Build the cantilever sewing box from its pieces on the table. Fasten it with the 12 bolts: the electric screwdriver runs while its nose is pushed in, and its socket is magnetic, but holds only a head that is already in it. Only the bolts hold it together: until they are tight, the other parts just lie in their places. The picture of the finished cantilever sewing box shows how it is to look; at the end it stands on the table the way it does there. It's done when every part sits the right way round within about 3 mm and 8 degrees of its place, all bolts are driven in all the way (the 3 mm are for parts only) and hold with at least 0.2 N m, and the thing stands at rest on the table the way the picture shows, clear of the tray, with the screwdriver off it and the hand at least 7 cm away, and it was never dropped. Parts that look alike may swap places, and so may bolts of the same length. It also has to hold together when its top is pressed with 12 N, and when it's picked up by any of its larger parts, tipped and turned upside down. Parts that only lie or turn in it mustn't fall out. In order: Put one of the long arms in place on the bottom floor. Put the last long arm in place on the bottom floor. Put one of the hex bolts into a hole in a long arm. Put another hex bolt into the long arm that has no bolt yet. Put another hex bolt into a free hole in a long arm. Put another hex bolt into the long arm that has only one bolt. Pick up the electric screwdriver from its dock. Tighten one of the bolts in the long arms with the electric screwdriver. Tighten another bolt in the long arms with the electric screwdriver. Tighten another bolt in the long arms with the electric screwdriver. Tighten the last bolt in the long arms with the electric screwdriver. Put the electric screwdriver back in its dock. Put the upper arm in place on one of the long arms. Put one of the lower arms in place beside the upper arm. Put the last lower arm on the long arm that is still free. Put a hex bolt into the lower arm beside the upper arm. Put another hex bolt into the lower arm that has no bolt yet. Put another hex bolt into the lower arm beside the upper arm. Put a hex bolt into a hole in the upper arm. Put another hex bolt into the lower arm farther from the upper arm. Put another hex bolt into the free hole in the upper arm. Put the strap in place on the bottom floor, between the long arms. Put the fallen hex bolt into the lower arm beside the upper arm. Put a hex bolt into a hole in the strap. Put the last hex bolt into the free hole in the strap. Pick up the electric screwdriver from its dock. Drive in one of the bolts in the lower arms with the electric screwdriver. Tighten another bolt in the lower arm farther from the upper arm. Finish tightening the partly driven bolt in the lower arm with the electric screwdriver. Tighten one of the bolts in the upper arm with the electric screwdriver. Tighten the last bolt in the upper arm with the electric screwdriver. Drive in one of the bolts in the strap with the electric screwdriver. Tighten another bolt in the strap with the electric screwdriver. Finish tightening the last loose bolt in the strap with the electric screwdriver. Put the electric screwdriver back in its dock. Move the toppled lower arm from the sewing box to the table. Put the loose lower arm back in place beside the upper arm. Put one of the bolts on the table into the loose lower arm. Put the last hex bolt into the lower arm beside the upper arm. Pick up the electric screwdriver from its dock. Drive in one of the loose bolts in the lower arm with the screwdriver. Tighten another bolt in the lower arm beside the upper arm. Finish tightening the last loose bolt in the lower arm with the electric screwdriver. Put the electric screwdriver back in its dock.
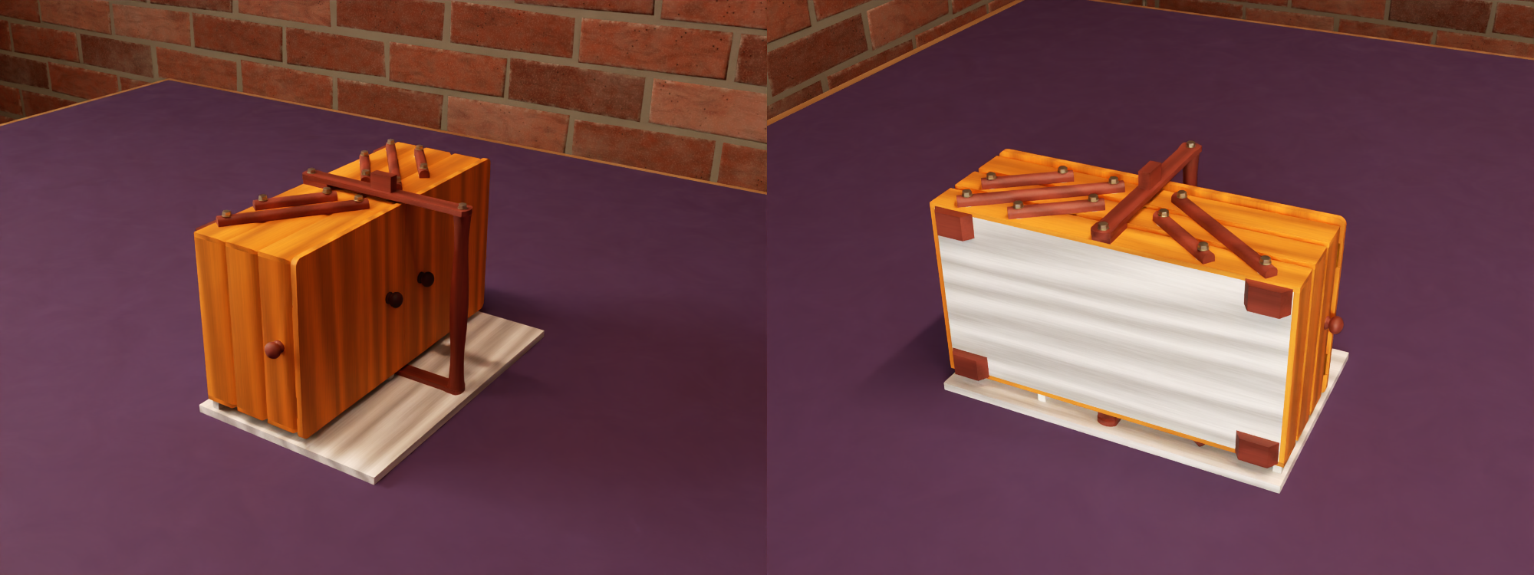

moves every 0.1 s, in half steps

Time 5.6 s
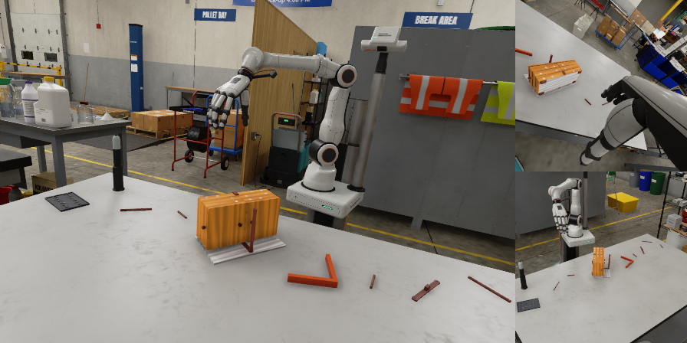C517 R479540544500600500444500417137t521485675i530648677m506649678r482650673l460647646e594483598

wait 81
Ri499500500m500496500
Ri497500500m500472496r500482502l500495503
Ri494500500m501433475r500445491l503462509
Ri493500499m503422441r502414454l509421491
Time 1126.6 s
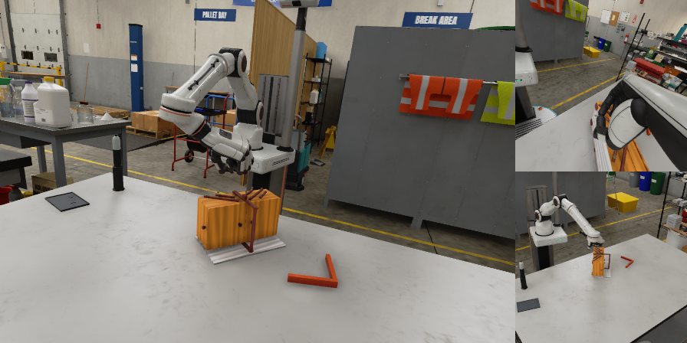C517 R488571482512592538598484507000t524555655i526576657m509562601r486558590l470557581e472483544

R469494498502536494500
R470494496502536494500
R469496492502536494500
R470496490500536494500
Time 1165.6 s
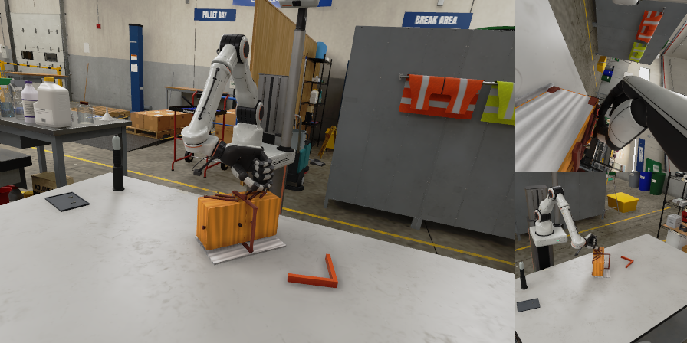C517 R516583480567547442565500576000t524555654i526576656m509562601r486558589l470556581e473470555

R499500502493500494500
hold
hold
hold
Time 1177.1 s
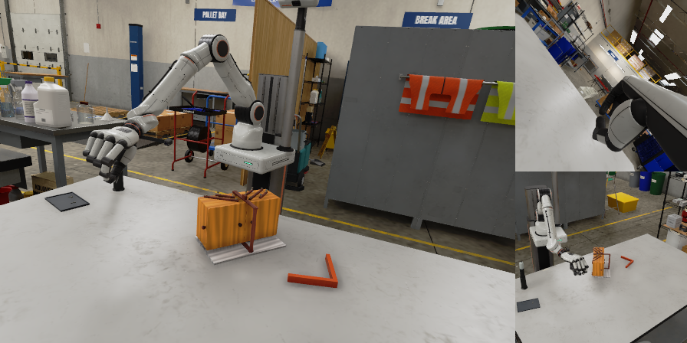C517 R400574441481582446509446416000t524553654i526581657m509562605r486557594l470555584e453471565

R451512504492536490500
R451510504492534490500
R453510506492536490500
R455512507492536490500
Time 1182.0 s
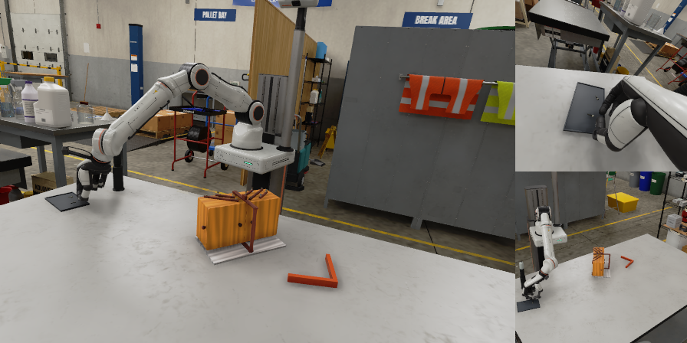C517 R344619505482597484440502580000t524553654i526581657m509562605r486557594l470555584e437499554

R493498494505502503500
R485500486510504509500
R486508484512504509500
R488514489511504507500
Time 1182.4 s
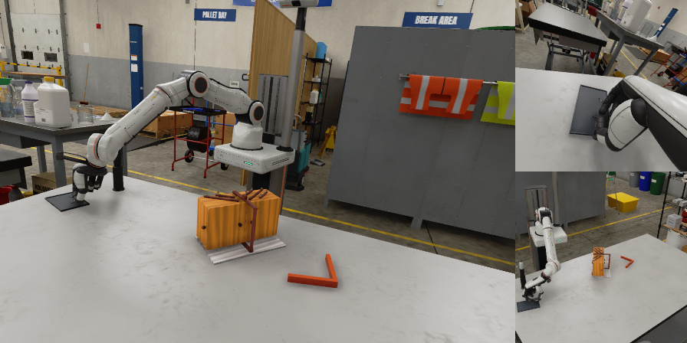C517 R340620503477597492442493581000t524553654i526581657m509562605r486557594l470555584e437506551

R493512494505502505500
R499508498
hold
hold
hold
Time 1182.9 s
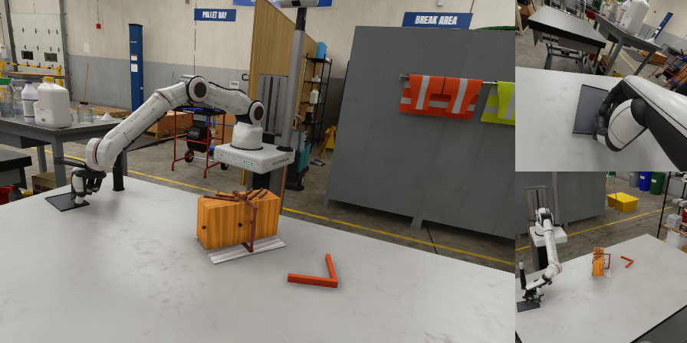C517 R340622502475597493443491581000t524553654i526581657m509562605r486557594l470555584e436510549

hold
hold
hold
R499500502
hold
hold
R502500501
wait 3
Rt500502501i500497500
Rt500504501i500495500
hold
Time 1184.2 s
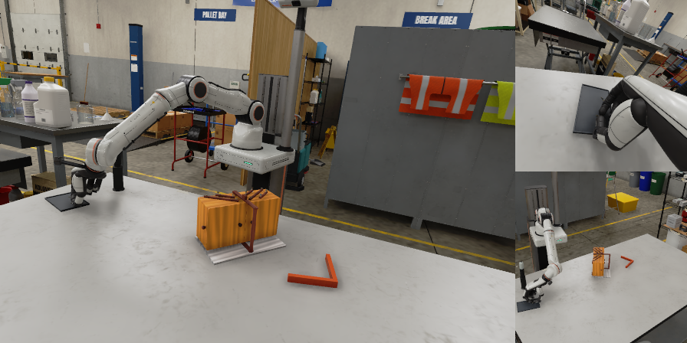C517 R340622502475597493443491582000t525555655i526578657m509562605r486557594l470555584e436511549

Rt500504500i501495500
Rt500500499i500499499r500500499
Rm499500498r500500498l501500498
Rm500500497r500501497
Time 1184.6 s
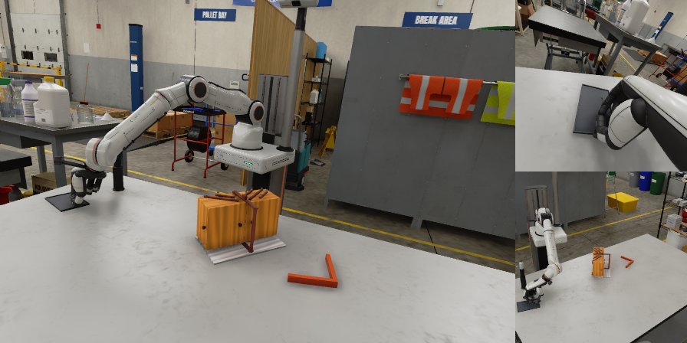C517 R340622502475597493443491582000t525556654i526577657m509562605r486557593l470555584e436511549

R501496502m500500496r500501497l500501497
R501490502
R499486502
R500484500r500500499
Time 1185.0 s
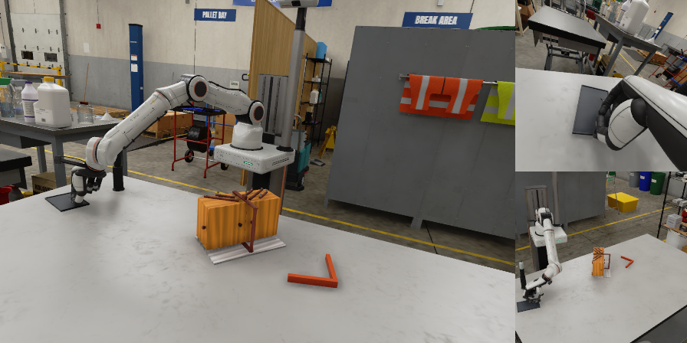C517 R340621502475597493443491582000t525555654i526577656m509562601r486558590l470556581e437509549

R500486500
R502486501m500500499
R501492502
hold
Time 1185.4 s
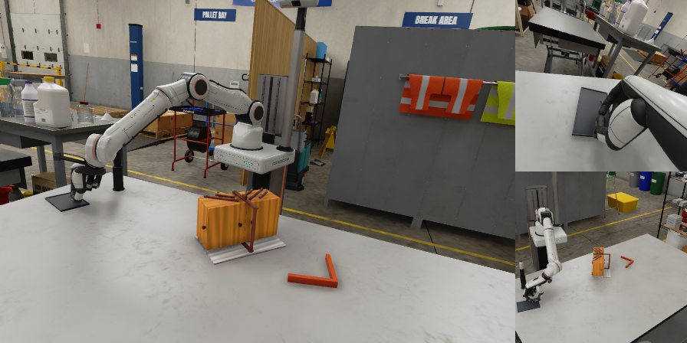C517 R340619502475597493443491582000t525555654i526577656m509562601r486558589l470556581e437508550

hold
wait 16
R502496501
R509488496502498499500
R519478490505494497500
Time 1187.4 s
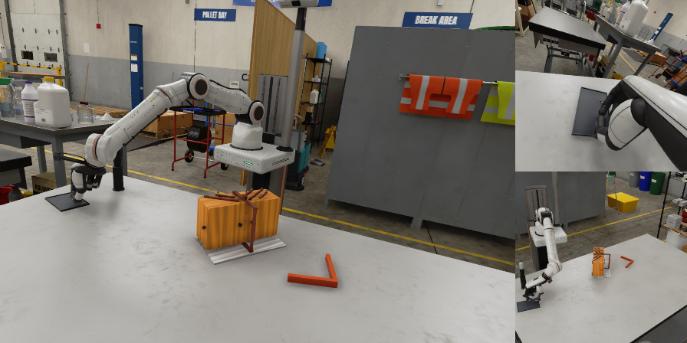C517 R341618502476597494442491581000t525555654i526577656m509562600r486558589l470556581e437508549

R533472484507488496500
R547470477508484494500
R559468472510482492500
R567468472514480493500
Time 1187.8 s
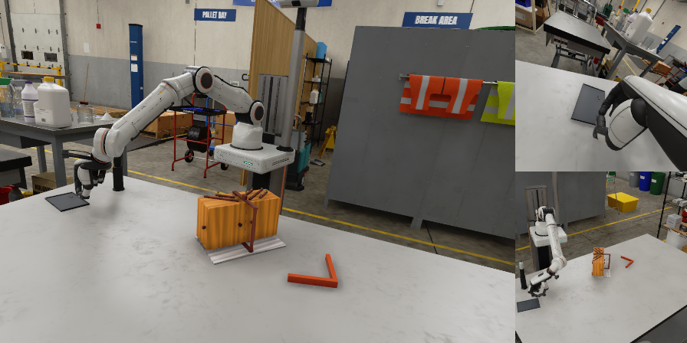C517 R350612497480598497433489573000t525555654i526577656m509562600r486558589l470556581e443500548

R578466469517476492500
R585464468517472492500
R585462468517470492500
R587462469518470492500
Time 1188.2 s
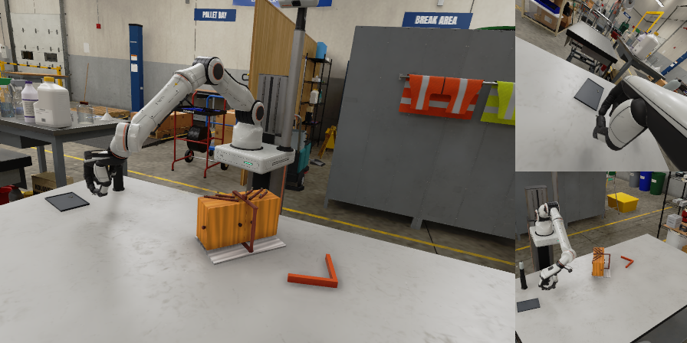C517 R368604490485599506419484556000t525555654i526577656m509562600r486558589l470556581e453491547

R589460469518470492500
R590460472517470492500
R588460471517470492500
R588460471518468494500
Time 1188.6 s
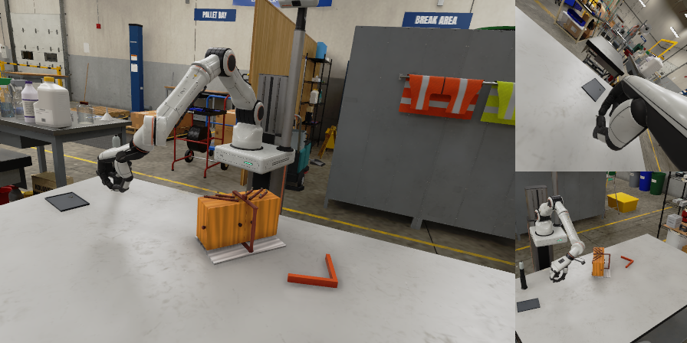C517 R388596483487598516407482533000t525555654i526577656m509562600r486558589l470556581e464483547

R589462474517468496500
R593462476516468496500
R590464478514468495500
R588464479514468495500
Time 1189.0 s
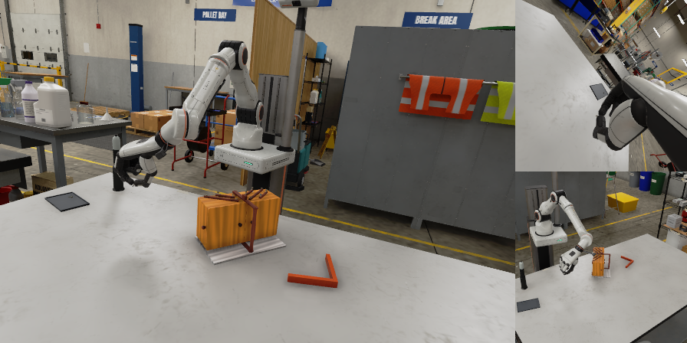C517 R408588478483596524402481507000t525555654i526577656m509562600r486558589l470556581e475475549

R590466478514466495500
R591468476513466497500
R591470474513466497500
R593472475511466497500
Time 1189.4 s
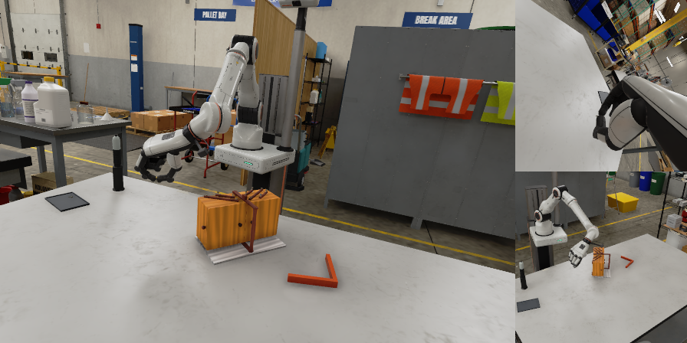C517 R428581472477593529404483479000t525555654i526577656m509562600r486558589l470556581e485470553

R593476476511468497500
R594478479511466497500
R592480478509466496500
R593482476509466496500
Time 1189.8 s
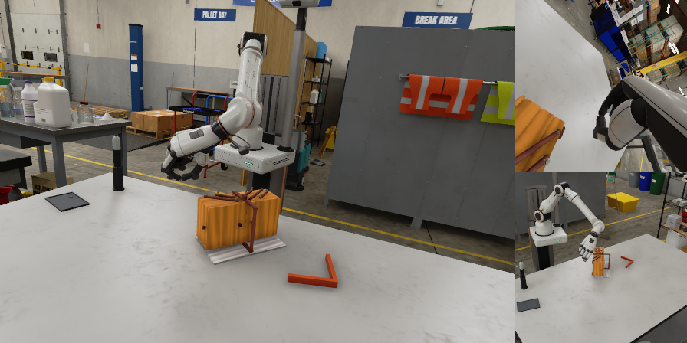C517 R448576467471591530413487453000t525555654i526577656m509562600r486558589l470556581e493466556

R595488477509466496500
R599488478509466498500
R600492480507466498500
R600496482507466496500
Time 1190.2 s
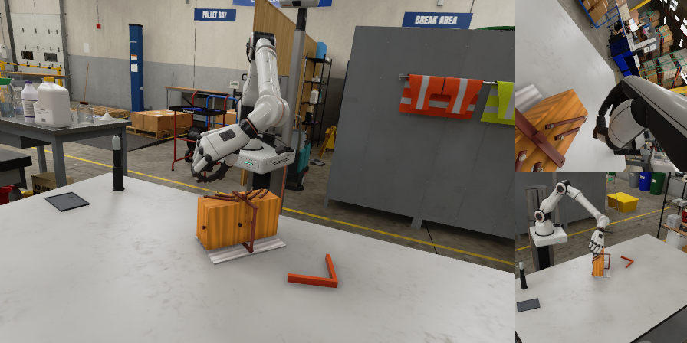C517 R470574461463589528428492431000t525555654i526577656m509562600r486558589l470556581e501465558

R592498487507468496500
R584500487507472496500
R573504490505476495500
R560508493503480497500
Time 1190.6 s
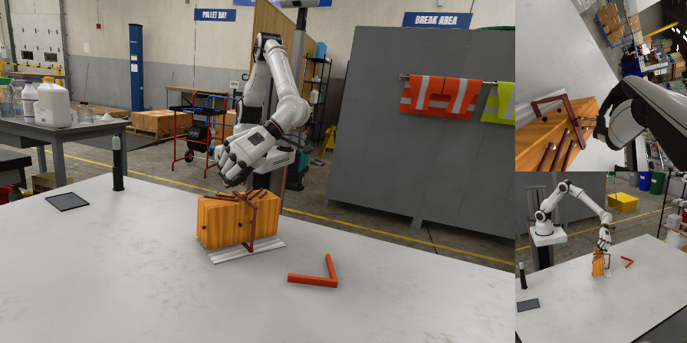C517 R489574457459588525445498417000t525555654i526577656m509562600r486558589l470556581e507465559

R546514497503484497500
R531518500503490497500
R516516502
R504512501499498498500
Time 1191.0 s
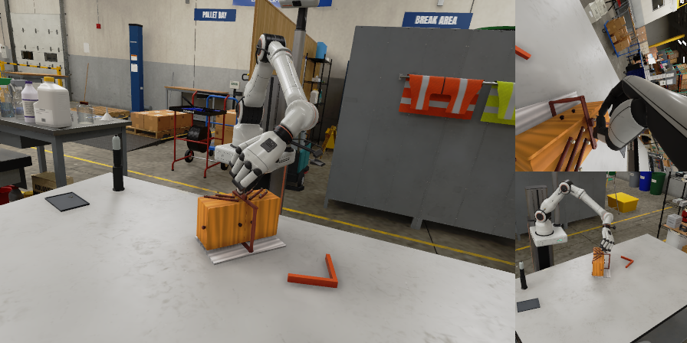C517 R496578456458587523452500412000t525555654i526577656m509562600r486558589l470556581e509466559

R498508501
R497502503
hold
hold
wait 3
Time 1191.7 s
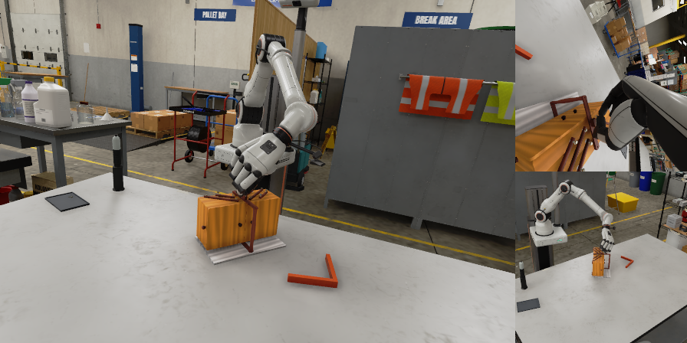C517 R496579456458588523453500412000t525555654i526577656m509562600r486558589l470556581e509466559

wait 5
R499498502
R508500494
R517500484
R520500478
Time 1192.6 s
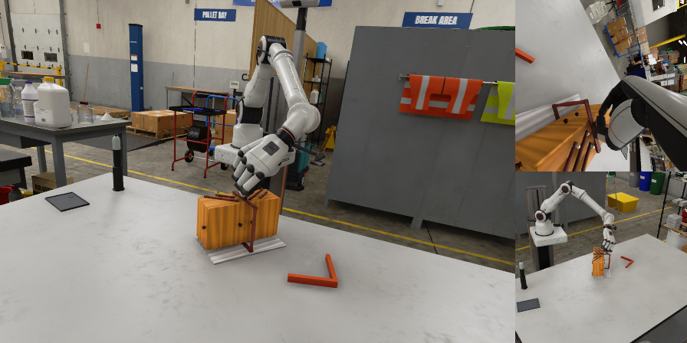C517 R499579454458588523452500412000t525555654i526577656m509562600r486558589l470556581e510468557

R518500478
R518502480
R518504480
R517506482
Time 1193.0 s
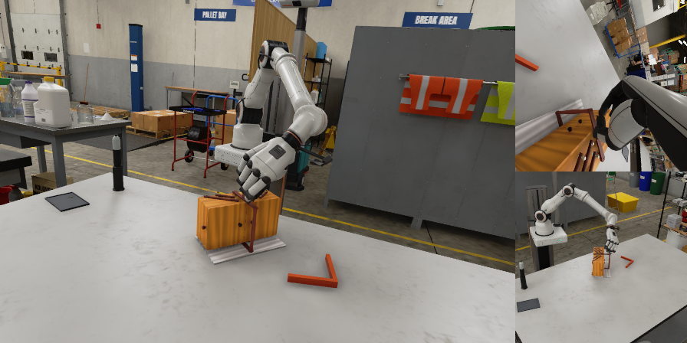C517 R503580449458588523452500412000t525555654i526577656m509562600r486558589l470556581e512472553

R514506485
R511506490
R505502495
hold
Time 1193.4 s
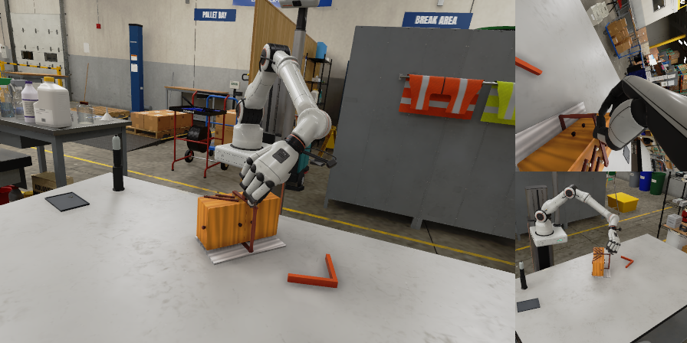C517 R505582446458588523452500412000t525555654i526577656m509562600r486558589l470556581e514475551

hold
hold
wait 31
R499500504
R497502503
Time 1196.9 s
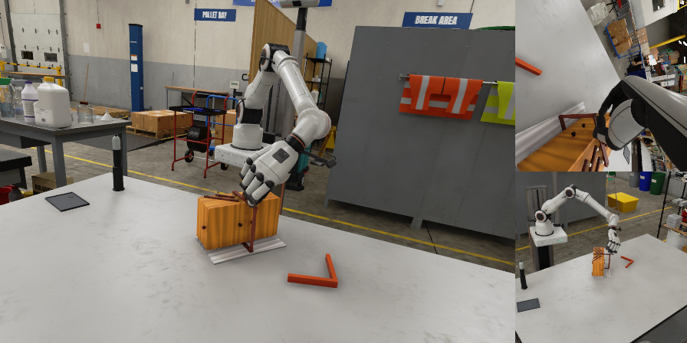C517 R505582446458588523453500412000t525555654i526577656m509562600r486558589l470556581e514475551

hold
R498500501
R499500502
R498500501
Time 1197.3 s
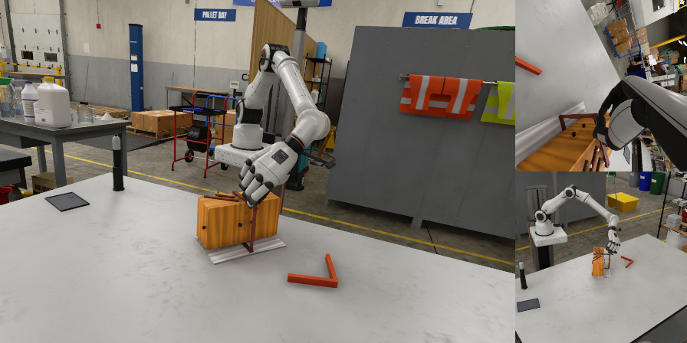C517 R504583446458588523452500412000t525555654i526577656m509562600r486558589l470556581e514475550

R499498502499500502500
R499498504503500505500
R501498502504500509500
R504498501507500512500
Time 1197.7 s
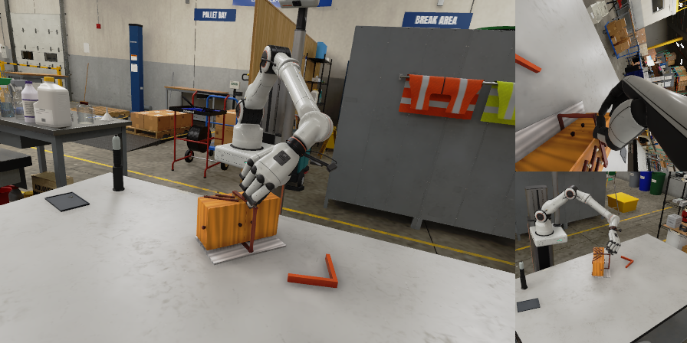C517 R504582446454585525452500412000t525555654i526577656m509562600r486558589l470556581e515477549

R504498501508500517500
R502498501510500519500
R502500501511500519500
R504500499511500521500
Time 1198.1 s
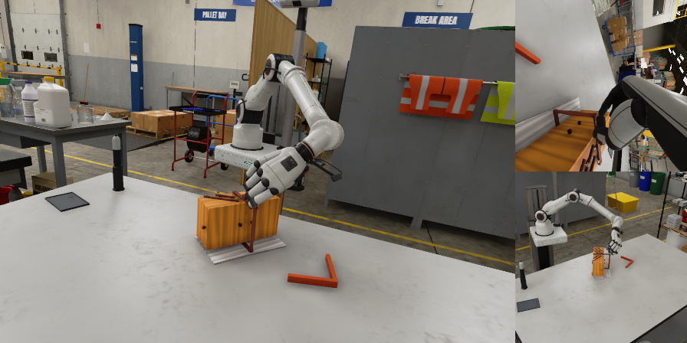C517 R504582446443576531452500412000t525555654i526577656m509562600r486558589l470556581e519484545

R504500499511500521500
R504500501511500521500
R504500501511500521500
R504502501513500522500
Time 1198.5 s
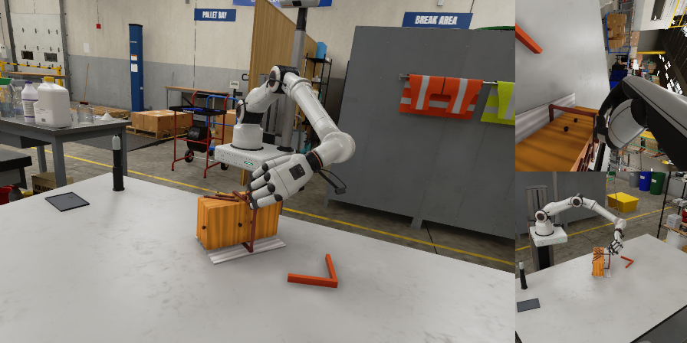C517 R505582446432563537452500412000t525555654i526577656m509562600r486558589l470556581e524494541

R504502501513500522500
R504502501509500521500
R502500501505500512500
hold
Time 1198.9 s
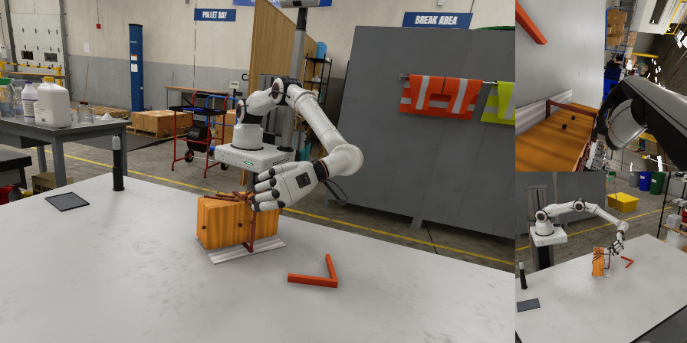C517 R506582446425552541452500412000t525555654i526577656m509562600r486558589l470556581e527504538

hold
R499498504
hold
hold
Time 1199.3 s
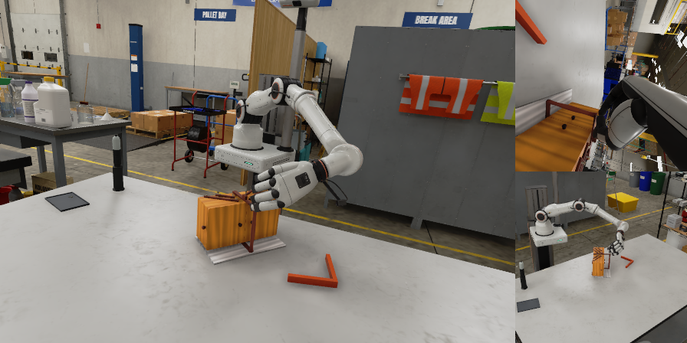C517 R505582446425552541452500412000t525555654i526577656m509562600r486558589l470556581e527504538

R501498502502498507500
R502500501507498514500
R502502501509500515500
R499502502506500510500
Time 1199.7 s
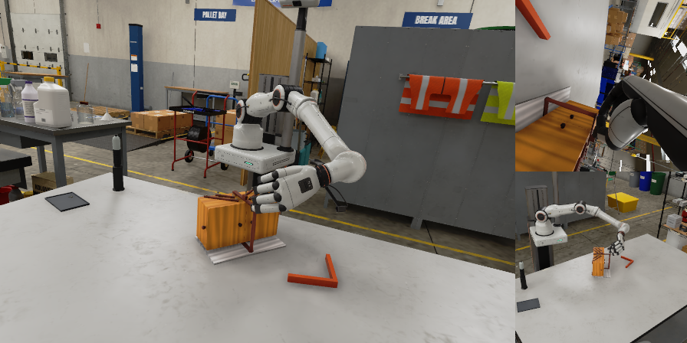C517 R506582445421544543452500412000t525555654i526577656m509562600r486558589l470556581e529510536

R498500501
hold
hold
hold
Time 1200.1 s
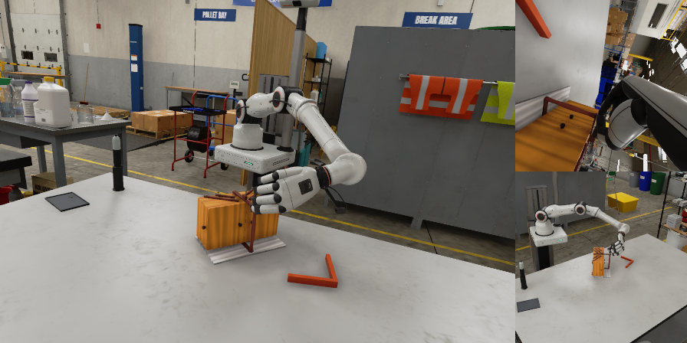C517 R505582445421543543453500412000t525555654i526577656m509562600r486558589l470556581e529512536

hold
hold
Rm500500501
Rt500499500i500502500m500500503r500500502l500499502
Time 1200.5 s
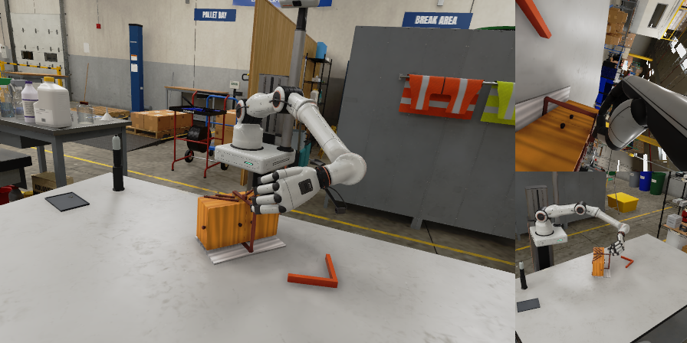C517 R505582445421543543453500412000t525555654i526577656m509562601r486558589l470556581e529512536

Rt500498500i500503500m499500504r500499504l500499503
Ri500504500m499500504r500499504l500499503
Rt500498500
hold
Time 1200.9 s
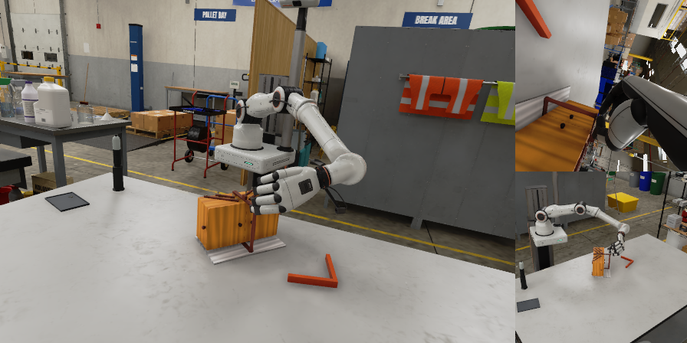C517 R505582445421543543453500412000t524553654i526581656m508561605r486557593l470555584e529512536

R501496502
R504496501
R506494502
R506494500
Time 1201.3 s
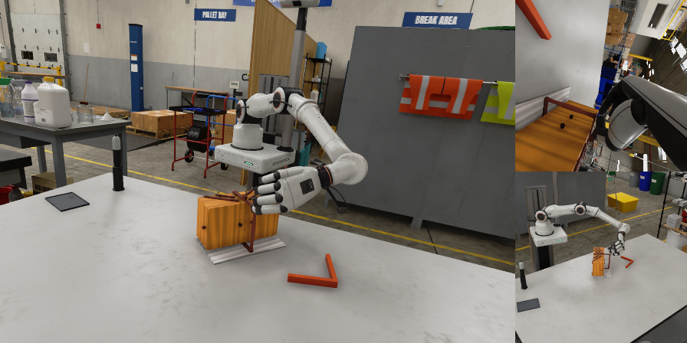C517 R506582445421543543453500412000t524553654i526581656m508562605r486557594l470555584e529512536

R506492500
R504494499
R502492501496500493500
R497488503489500481500
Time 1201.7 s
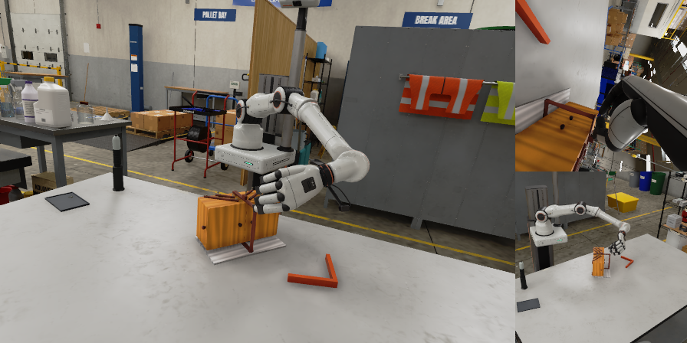C517 R507581444422547542453500412000t524553654i526581656m508562605r486557594l470555584e529512536

R492482506484500473500
R492484508485502471500
R492488508485502469500
R492488506483500469500
